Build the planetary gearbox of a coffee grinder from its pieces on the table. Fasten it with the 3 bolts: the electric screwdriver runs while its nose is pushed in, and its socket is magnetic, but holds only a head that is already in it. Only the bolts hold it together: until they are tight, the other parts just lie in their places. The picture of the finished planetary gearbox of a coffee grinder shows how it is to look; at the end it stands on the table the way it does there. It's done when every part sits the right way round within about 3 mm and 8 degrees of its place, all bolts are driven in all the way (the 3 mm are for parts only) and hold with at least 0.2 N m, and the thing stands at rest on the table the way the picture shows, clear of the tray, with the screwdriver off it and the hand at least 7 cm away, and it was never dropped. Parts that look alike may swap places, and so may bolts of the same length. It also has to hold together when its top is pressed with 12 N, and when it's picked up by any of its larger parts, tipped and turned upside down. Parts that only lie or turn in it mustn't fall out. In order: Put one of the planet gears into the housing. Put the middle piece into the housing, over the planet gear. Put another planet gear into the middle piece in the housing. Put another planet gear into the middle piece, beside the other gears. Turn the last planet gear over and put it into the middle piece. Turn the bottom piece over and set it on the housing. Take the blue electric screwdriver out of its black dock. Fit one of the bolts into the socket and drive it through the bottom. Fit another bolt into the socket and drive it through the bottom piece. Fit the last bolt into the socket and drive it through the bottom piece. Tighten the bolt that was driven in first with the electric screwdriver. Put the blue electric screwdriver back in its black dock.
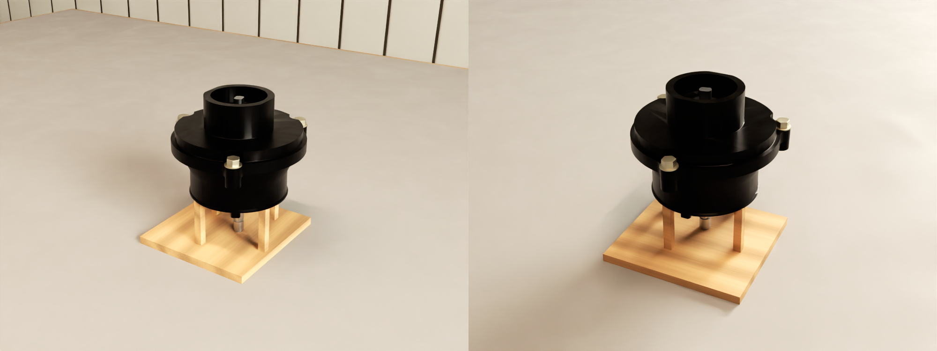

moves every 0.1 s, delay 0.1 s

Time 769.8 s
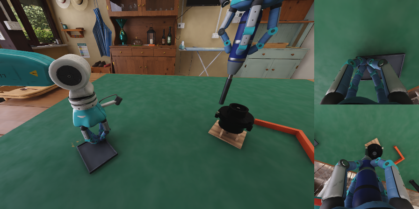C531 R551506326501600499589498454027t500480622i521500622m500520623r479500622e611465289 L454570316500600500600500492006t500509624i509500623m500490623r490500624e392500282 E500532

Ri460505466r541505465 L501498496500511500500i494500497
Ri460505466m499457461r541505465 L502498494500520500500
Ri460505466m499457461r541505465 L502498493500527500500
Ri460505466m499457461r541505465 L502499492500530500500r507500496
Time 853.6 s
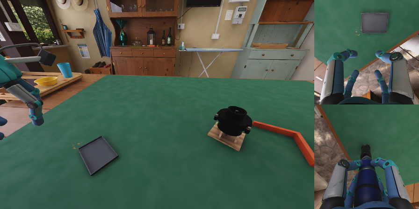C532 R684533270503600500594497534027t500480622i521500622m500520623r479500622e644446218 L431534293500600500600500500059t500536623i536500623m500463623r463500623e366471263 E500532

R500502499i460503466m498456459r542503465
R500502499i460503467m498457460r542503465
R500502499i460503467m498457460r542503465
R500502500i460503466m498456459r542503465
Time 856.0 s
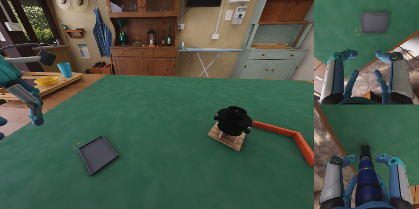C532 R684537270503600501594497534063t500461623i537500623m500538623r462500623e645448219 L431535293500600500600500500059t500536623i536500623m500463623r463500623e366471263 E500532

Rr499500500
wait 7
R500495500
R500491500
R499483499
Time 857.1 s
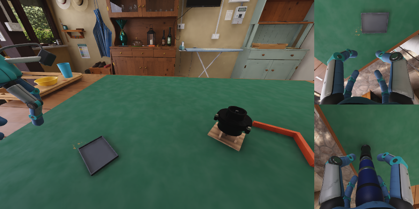C532 R684536270503600500594497534068t500459623i540500623m500541623r459500623e645448219 L431534293500600500600500500059t500536623i536500623m500463623r463500623e366471263 E500532

R499474499
R500467499
R501463499
R500462499
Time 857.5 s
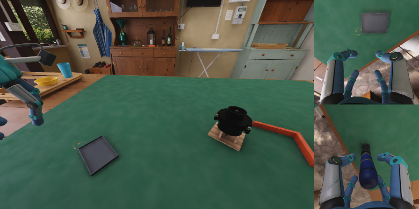C532 R684526270503600500594497534068t500459623i540500623m500541623r459500623e643444216 L431534293500600500600500500059t500536623i536500623m500463623r463500623e366471263 E500532

R500464499
R500471499
R500480500
R500488500
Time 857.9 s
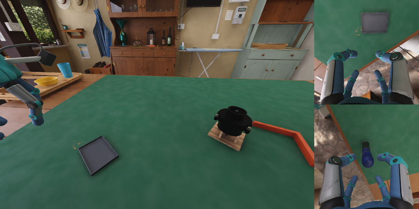C532 R684512270503600501594497534068t500459623i540500623m500541623r459500623e641439213 L431535293500600500600500500059t500536623i536500623m500463623r463500623e366471264 E500532

hold
R500498499
hold
hold
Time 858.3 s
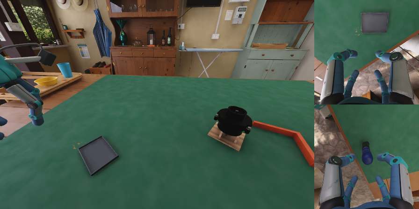C532 R684509270503600501594497534068t500459623i540500623m500541623r459500623e641439213 L431535293500600500600500500059t500536623i536500623m500463623r463500623e366471263 E500532

hold
hold
hold
hold
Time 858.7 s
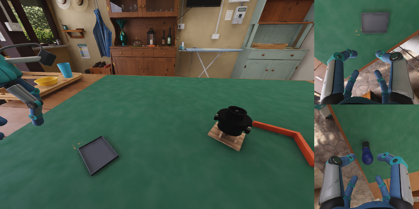C532 R684509270503600500594497534068t500459623i540500623m500541623r459500623e641438213 L431534293500600500600500500059t500536623i536500623m500463623r463500623e366471263 E500532

hold
hold
hold
hold
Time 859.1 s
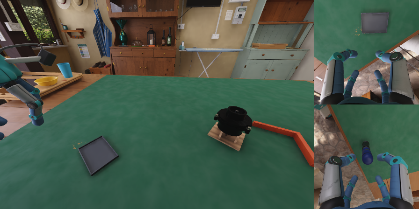C532 R684509270503600500594497534068t500459623i540500623m500541623r459500623e641439213 L431534293500600500600500500059t500536623i536500623m500463623r463500623e366471263 E500532

done
